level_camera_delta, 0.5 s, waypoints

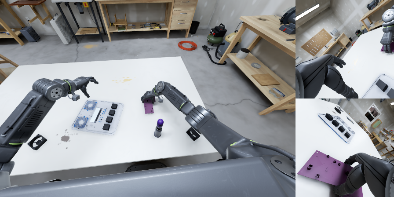R 4 669 450, 1 100 1, -99 0 16, 61, tips 13 4 105, 19 76 106, 5 79 106, -9 36 47, -18 35 43. L -309 445 385, 8 97 24, -32 26 -91, 77, tips 12 5 105, 20 -84 105, 5 -84 105, -8 -34 56, -18 -32 50. Base. Head -6 54. Camera 1450, 0 81 59, 100 0 0

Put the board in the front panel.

R505425455500517495486t501507500i499494500m500499500r500500500l500500500 L501501500500500500501t500501500i500501499m500500500r500499499l501500499 B500500501 E500500
